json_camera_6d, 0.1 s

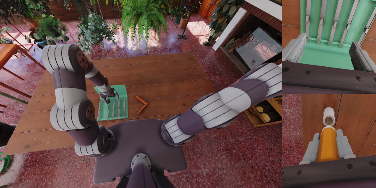R 551 89 677, 1 50 87, -44 -78 45, 33. L -234 41 750, 0 50 87, -99 10 -6, 94. Base. Camera 1595, 0 -50 -87
{"right": {"position": [0.551, 0.089, 0.677], "rotation": [-0.899, 0.385, -0.209, -0.437, -0.778, 0.451], "gripper": 0.033}, "left": {"position": [-0.234, 0.041, 0.750], "rotation": [0.116, 0.862, -0.494, -0.993, 0.098, -0.061], "gripper": 0.094}, "base": [0.000, 0.000, 0.000]}

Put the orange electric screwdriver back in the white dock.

{"right": {"position": [0.550, 0.105, 0.703], "rotation": [-0.899, 0.386, -0.206, -0.438, -0.778, 0.452], "gripper": 0.000}, "left": {"position": [-0.235, 0.041, 0.750], "rotation": [0.116, 0.861, -0.496, -0.993, 0.099, -0.060], "gripper": 0.094}, "base": [0.000, 0.000, 0.000]}
